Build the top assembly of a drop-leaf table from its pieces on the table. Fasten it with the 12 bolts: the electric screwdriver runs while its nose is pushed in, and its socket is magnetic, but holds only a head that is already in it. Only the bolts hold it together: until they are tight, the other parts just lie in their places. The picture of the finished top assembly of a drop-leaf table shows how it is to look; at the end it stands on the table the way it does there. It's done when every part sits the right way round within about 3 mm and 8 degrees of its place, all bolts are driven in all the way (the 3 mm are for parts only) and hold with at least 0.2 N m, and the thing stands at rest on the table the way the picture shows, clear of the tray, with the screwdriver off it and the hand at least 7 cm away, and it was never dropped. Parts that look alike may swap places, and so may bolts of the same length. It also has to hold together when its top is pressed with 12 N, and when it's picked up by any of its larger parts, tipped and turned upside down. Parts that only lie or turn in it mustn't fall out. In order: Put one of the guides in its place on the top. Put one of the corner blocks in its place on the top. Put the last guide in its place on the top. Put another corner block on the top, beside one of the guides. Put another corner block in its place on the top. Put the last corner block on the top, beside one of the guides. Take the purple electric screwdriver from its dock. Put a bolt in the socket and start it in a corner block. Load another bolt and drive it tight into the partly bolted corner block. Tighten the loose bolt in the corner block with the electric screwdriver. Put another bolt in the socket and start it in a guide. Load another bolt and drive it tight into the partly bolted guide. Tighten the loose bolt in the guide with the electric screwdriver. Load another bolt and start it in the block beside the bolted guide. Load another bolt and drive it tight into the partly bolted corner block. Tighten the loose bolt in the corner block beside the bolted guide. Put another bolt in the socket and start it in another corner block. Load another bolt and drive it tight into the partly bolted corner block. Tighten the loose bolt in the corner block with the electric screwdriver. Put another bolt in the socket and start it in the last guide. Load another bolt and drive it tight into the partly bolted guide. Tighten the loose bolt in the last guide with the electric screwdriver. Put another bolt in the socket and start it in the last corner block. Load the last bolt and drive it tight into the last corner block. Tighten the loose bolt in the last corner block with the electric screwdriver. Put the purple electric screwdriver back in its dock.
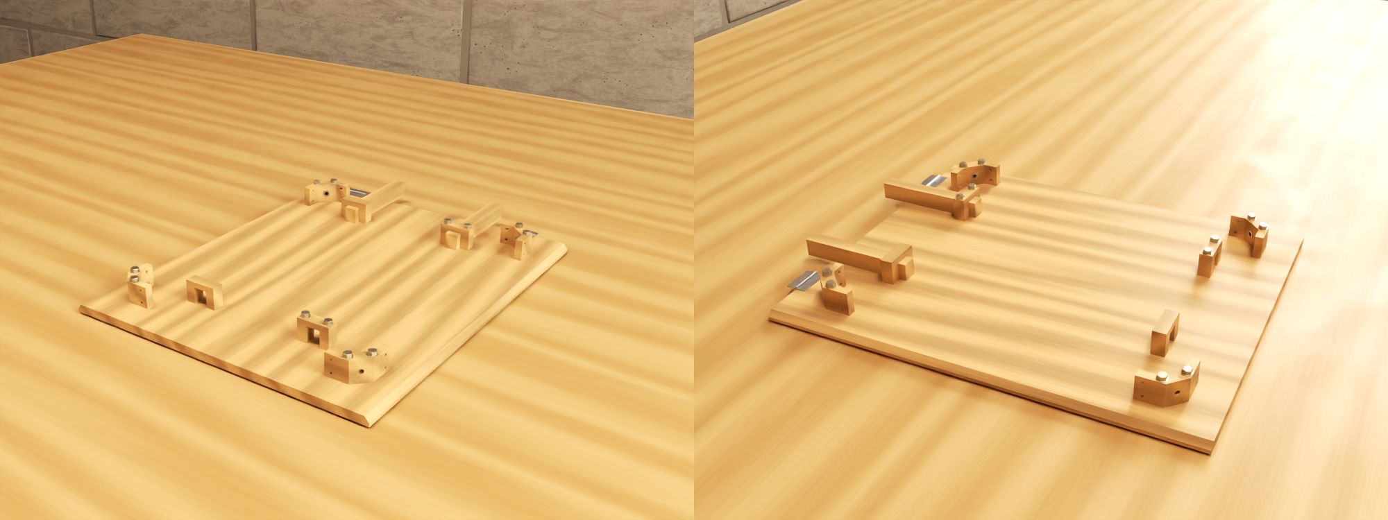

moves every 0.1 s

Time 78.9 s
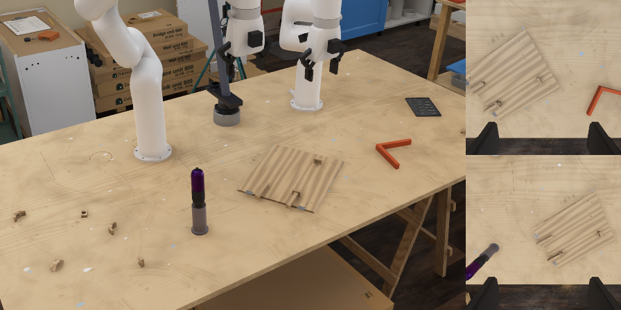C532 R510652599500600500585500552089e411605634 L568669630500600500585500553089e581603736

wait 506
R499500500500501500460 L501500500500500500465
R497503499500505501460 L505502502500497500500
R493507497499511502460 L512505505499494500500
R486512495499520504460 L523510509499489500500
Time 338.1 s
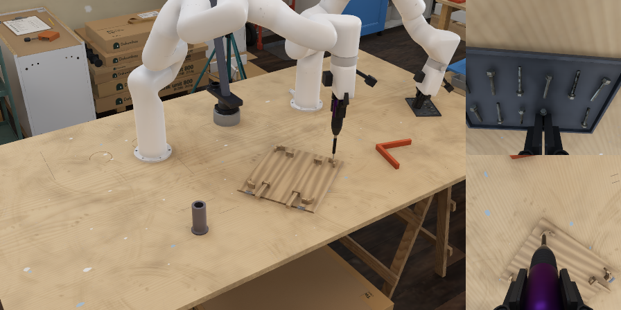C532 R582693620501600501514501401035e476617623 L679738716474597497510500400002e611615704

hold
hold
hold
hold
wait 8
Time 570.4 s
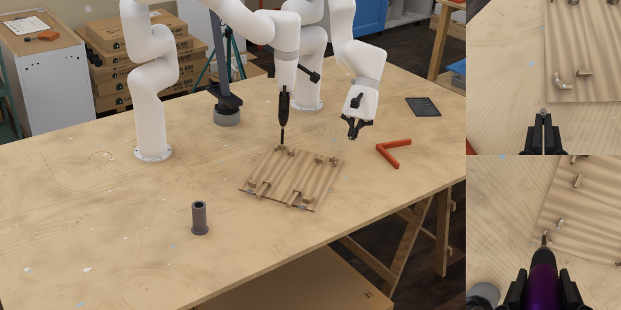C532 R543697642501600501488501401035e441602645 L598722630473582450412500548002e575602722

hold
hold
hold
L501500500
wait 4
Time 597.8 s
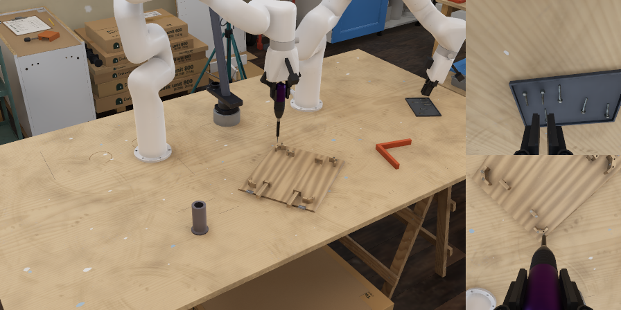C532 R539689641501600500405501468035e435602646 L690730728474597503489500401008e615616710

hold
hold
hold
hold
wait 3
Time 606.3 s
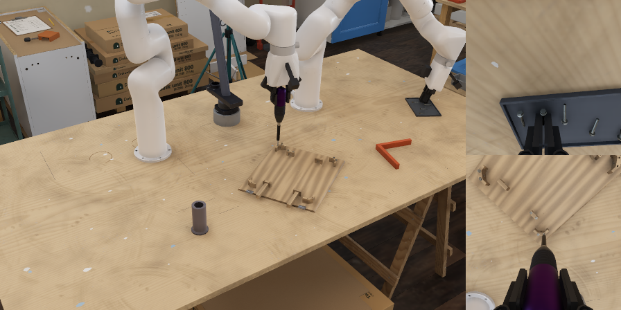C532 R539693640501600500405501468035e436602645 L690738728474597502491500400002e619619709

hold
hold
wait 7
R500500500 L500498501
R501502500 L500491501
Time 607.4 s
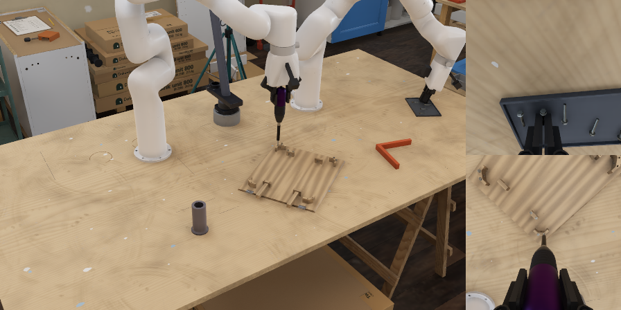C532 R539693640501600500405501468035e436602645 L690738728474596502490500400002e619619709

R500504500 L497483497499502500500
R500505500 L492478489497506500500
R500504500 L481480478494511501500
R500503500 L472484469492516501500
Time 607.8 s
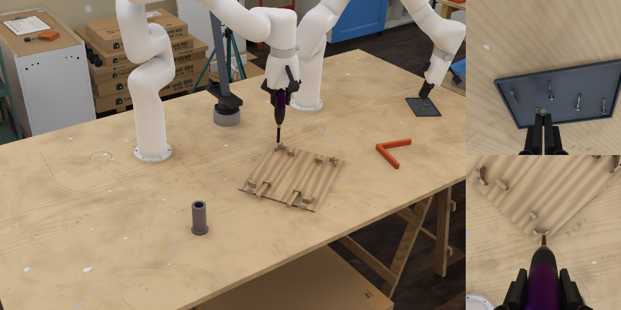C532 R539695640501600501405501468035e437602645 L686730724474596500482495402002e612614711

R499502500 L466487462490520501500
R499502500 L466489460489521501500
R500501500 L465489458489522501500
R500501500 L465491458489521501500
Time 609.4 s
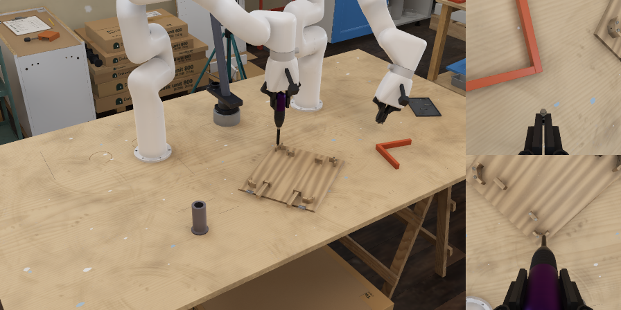C532 R539697640501600500405501468035e438602644 L626723657465590474407464500002e580602723

L464499458486520495500
L463500458486520495500
R498504500 L463502459487519494500
L464502461487518494500
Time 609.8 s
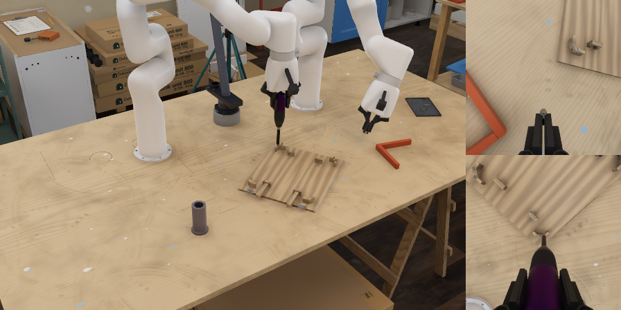C532 R539697640501600500405501468035e438602644 L610723640463587468409473533002e579602720

R498505499 L464502461486519493500
L465502460485519493500
L467502463487517493500
R499504499 L470501466489515494500
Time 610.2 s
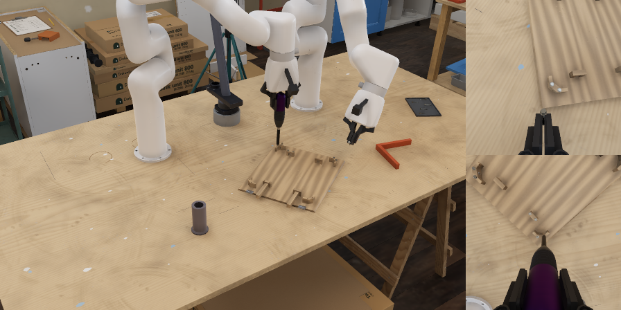C532 R539698640501600501405501468035e438602644 L595724625461584462420490560002e579603714

L476498472491511495500
R500504500 L485494482495506497500
L493492490
R499504500 L498496497
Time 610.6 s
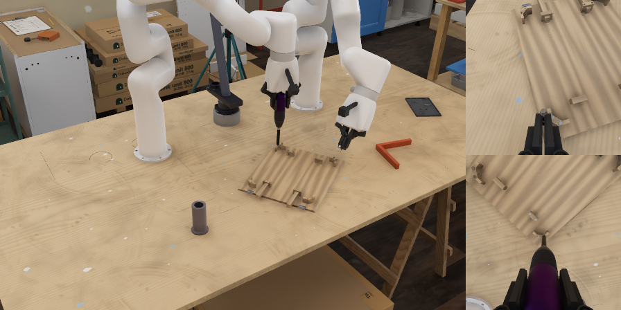C532 R539698640501600500405501468035e438602644 L588722617461582459427500568002e579603711

hold
L500500500499500500500
hold
hold
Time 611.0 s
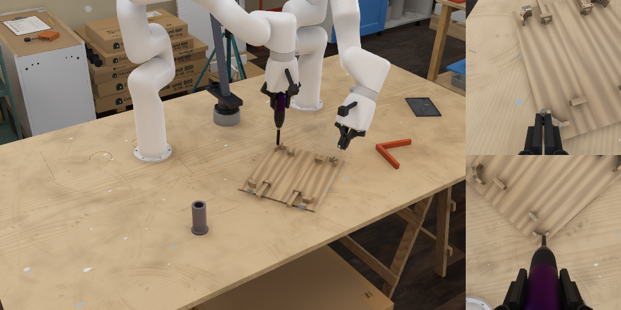C532 R539698640501600500405501468035e438602644 L588722616461582458427500569002e579603711

hold
hold
hold
hold
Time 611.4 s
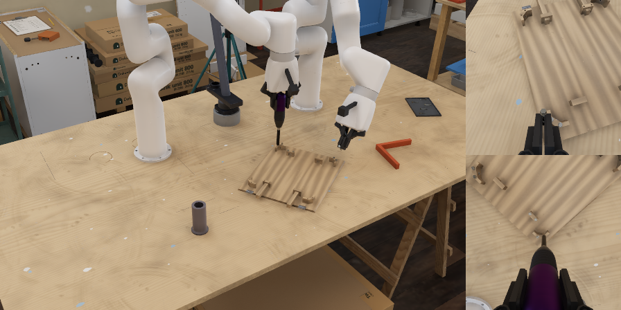C532 R539698640501600500405501468035e438602644 L588722617461582458427500569002e579603711

hold
hold
hold
hold
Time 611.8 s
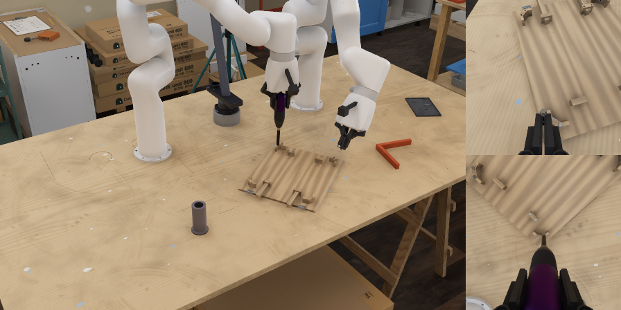C532 R539698640501600500405501468035e438602644 L588722617461582458427500569002e579603711

hold
hold
hold
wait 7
R498504500
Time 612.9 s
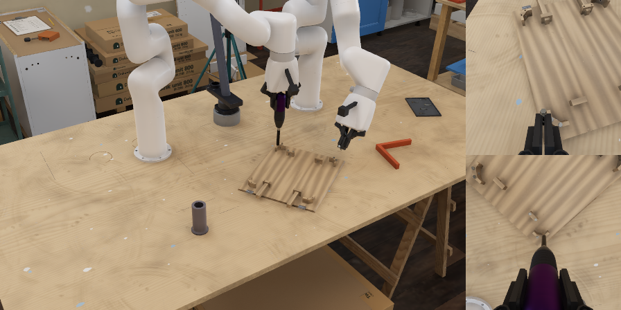C532 R539698640501600500405501468035e438602644 L588722617461582458427500569002e579603711

R498505500
hold
R499505500
R498505500
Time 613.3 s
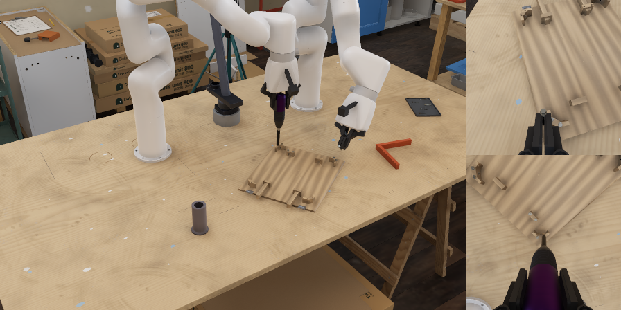C532 R539698640501600500405501468035e438602644 L588722617461582458427500569002e579603711

R498505500
R498505500
hold
hold
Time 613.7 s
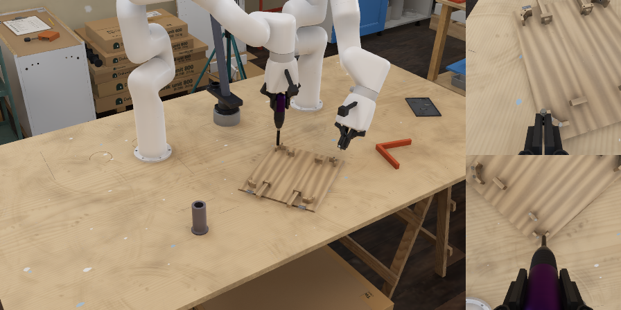C532 R539698640501600500405501468035e438602644 L588722617461582458427500569002e579603711

hold
hold
hold
R498505500
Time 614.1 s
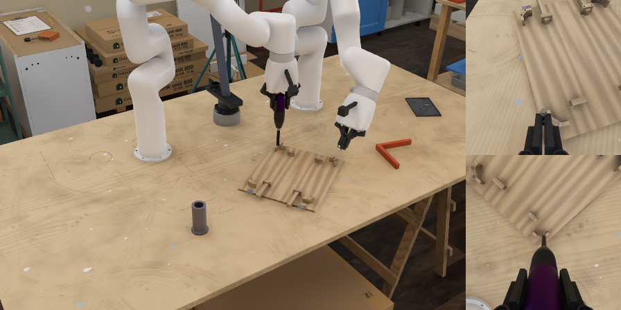C532 R539698640501600500405501468035e438602644 L588722617461582458427500569002e579603711

hold
hold
hold
hold
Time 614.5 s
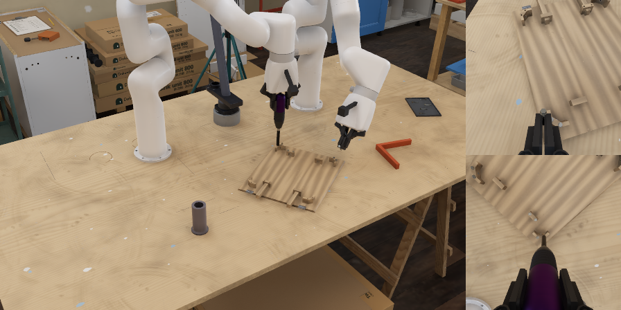C532 R539699640501600500405501468035e438602644 L588722617461582458427500569002e579603711

hold
hold
hold
hold
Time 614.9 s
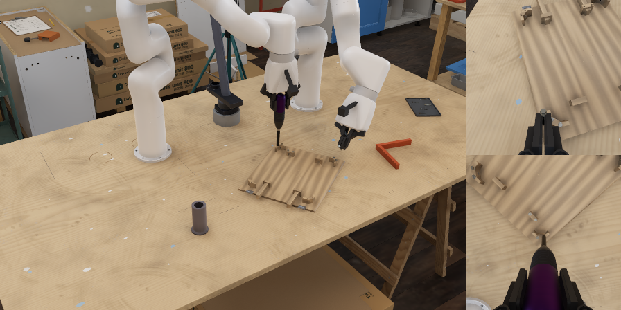C532 R539699640501600500405501468035e438602644 L588722617461582458427500569002e579603711

hold
hold
hold
hold
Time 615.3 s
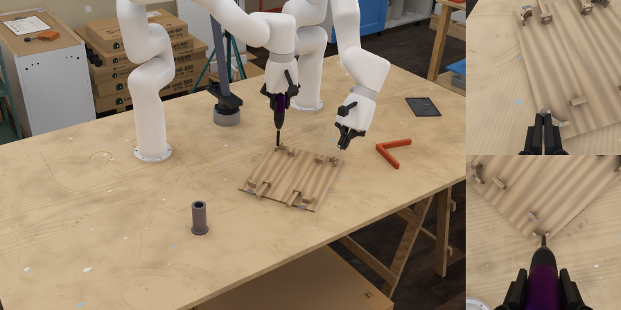C532 R539699640501600500405501468035e438602644 L588722617461582458427500569002e579603711

hold
hold
R499501500
R499499500
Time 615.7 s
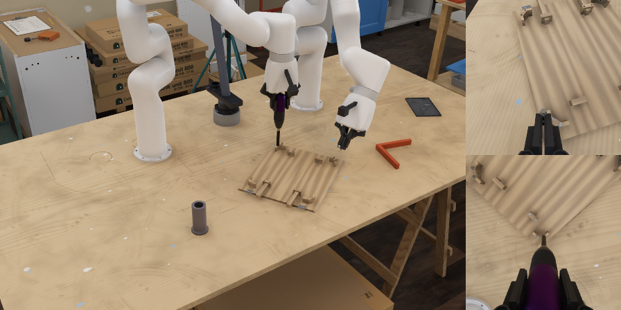C532 R539698640501600500405501468035e438602644 L588722617461582458427500569002e579603711

R499499500
hold
R500500500
hold
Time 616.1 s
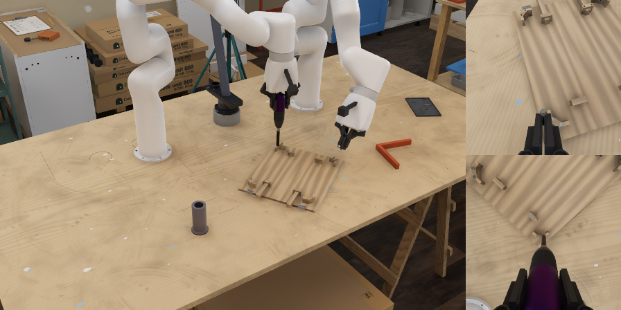C532 R539698640501600500405501468035e437602644 L588722617461582458427500569002e579603711

hold
hold
hold
hold
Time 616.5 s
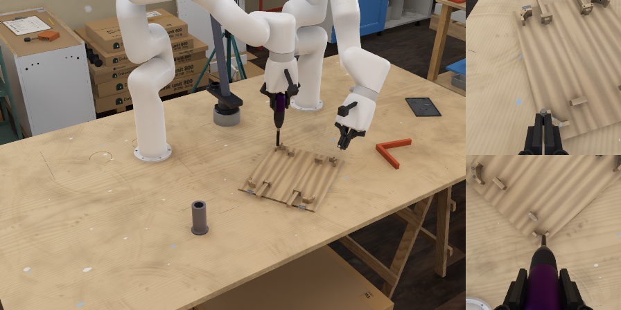C532 R539698640501600500405501468035e438602644 L588722617461582458427500569002e579603711

hold
hold
R498500498501500499500
R495501495504500496500
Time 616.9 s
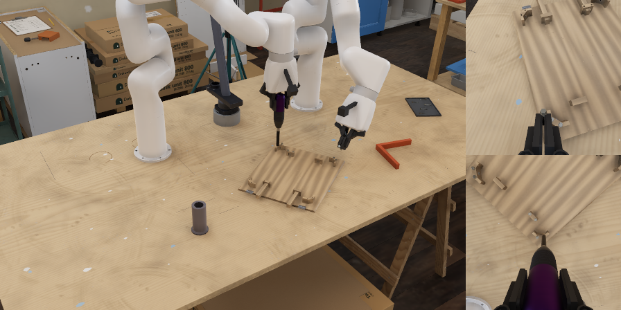C532 R538698640503600501405503468035e437602645 L588722616461582458427500569002e579603711

R490502490508500494500
R487503487510500492500
R485504485511500490500
R484505483511500490500
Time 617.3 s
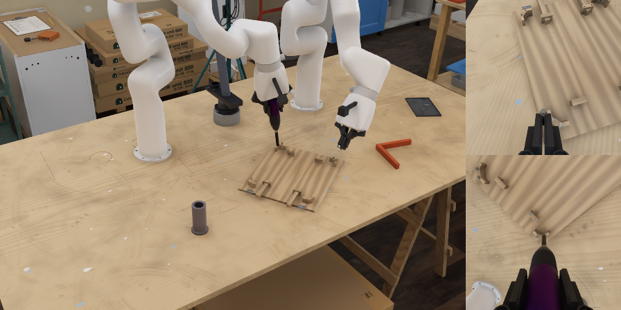C532 R533699634517597517407522470035e428602648 L588722617461582458427500569002e579603711

R485506484510500491500
R487506485509500492500
R490504489506500495500
R494503493502500497500
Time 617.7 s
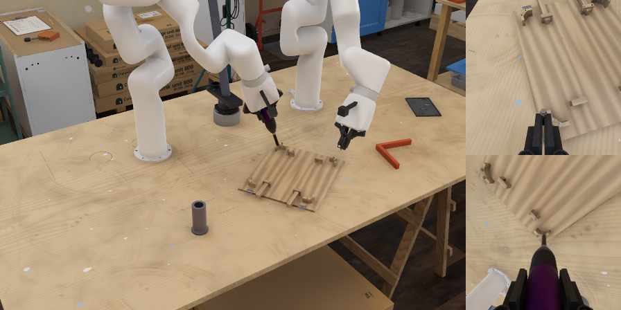C532 R528701629529591530411537474035e421603648 L588722617461582458427500569002e579603711

R497501496500500500500
R499499498
R500497499
R501495501
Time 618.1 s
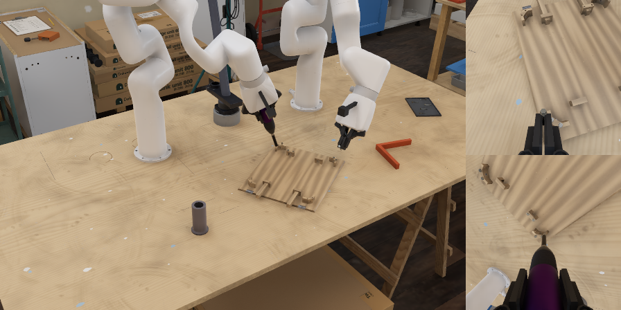C532 R527701628528591530410536474035e421603648 L588722616461582458427500569002e579603711

R501494500
hold
hold
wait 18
R500498500
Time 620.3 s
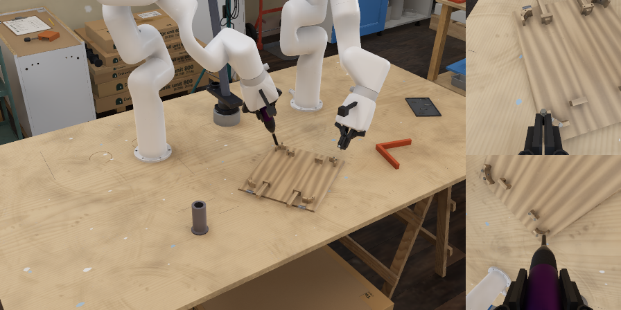C532 R528700628529591530411537474035e420603648 L588722617461582458427500569002e579603711

R501492500
R504487503498500501500
R511484509494500505500
R517485517490500510500
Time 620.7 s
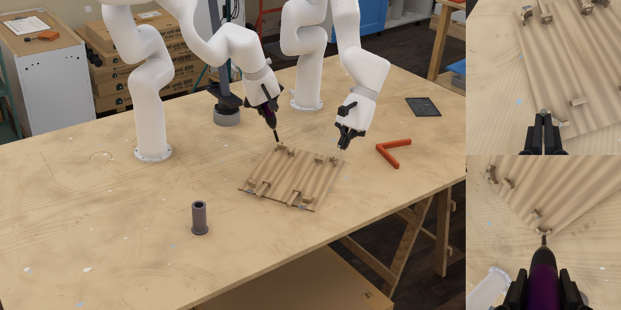C532 R530696630526593526409533473035e420603649 L588722617461582458427500568002e579603711

R522484519487500512500
R523484520486500512500
R523486520487500512500
R520488518488500510500
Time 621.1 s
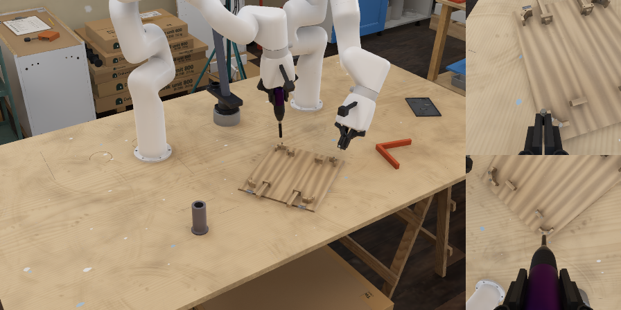C532 R539690638509599509406511469035e431602647 L588722617461582458427500569002e579603711

R514495514492500507500
R508501508496500504500
R503503503
hold
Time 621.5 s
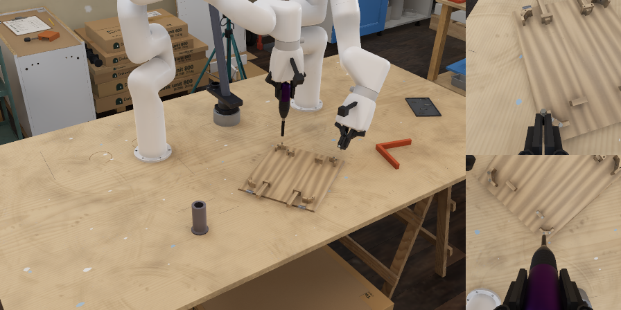C532 R543690642501600501405501469035e439602644 L588722617461582458427500569002e579603711

hold
R500499500
L500500500
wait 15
R500500500
R499504500
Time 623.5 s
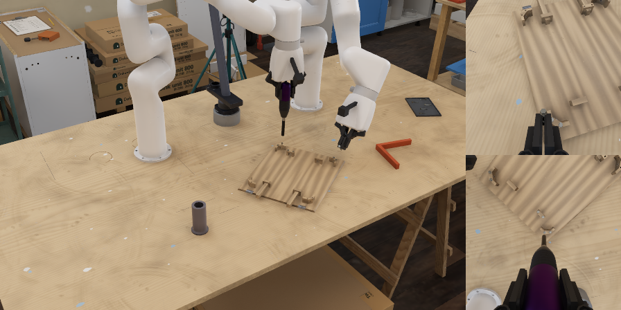C532 R543689642501600501405502469035e439602644 L588722617461582458427500569002e579603711

R499509500
R499513500
R500512500
R500509500
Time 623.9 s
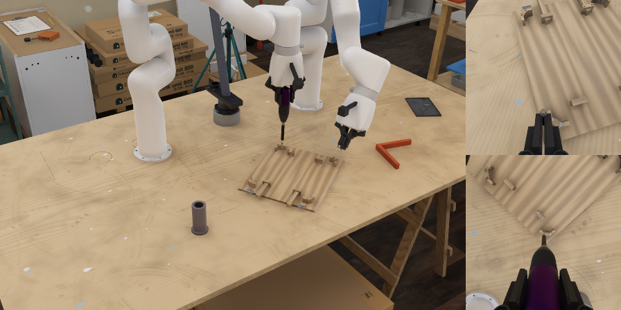C532 R543694642501600501405501469035e440602644 L588722617461582458427500569002e579603711

R500505500
R500502500
R500502500
R500502500
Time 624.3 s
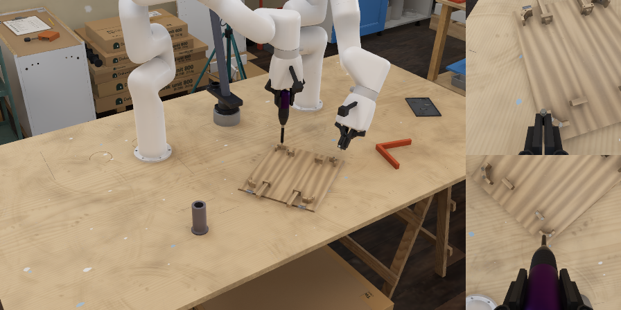C532 R543696642501600501405501469035e440602643 L588722617461582458427500569002e579603711

R500502500
R499502500
R499502500
R498504500
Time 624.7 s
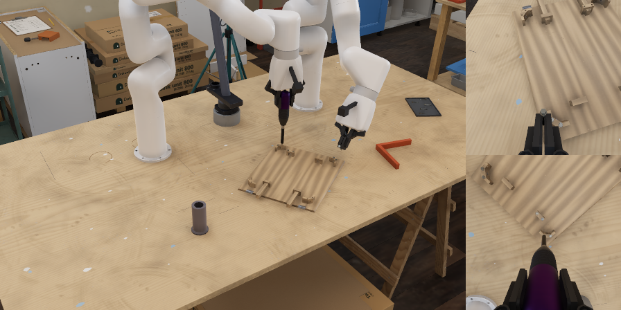C532 R543697642502600501405502469035e440602643 L588722617461582458427500569002e579603711

R498505500
R499503500
R499505499
hold
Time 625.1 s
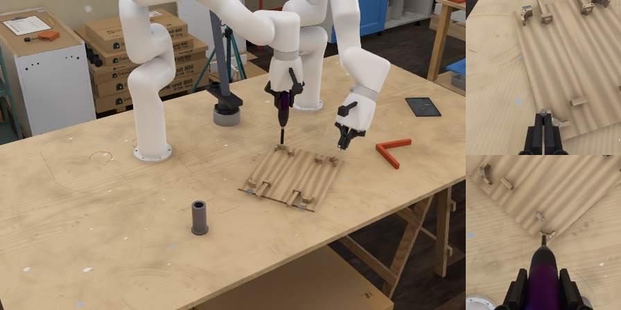C532 R543698642502600501405502469035e441602643 L588722617461582458427500569002e579603711

R498505499
R498505500
R498506500
hold
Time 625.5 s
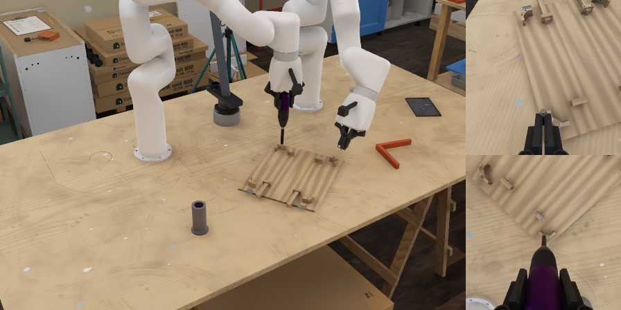C532 R543698642502600501405502469035e441602643 L588722617461582458427500569002e579603711

hold
R499505501
hold
hold
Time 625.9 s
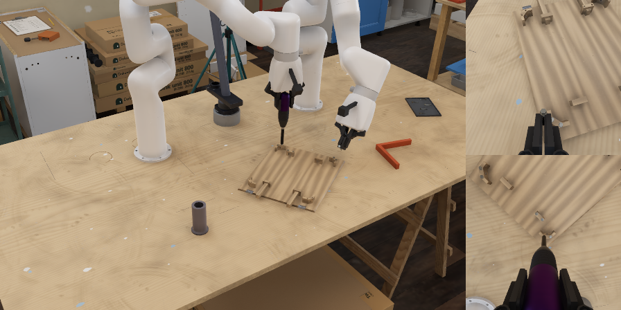C532 R543698642501600501405502469035e441602643 L588722617461582458427500569002e579603711

hold
hold
R499505500
hold
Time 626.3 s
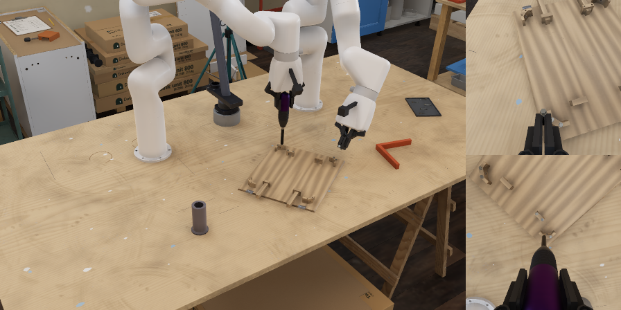C532 R543698642501600500405501469035e441602643 L588722617461582458427500569002e579603711

R499505499
hold
R498505500
hold
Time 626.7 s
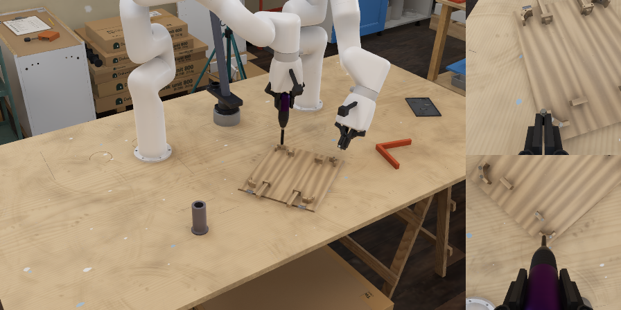C532 R543698642501600501405501469035e441602643 L588722617461582458427500569002e579603711

hold
hold
hold
hold
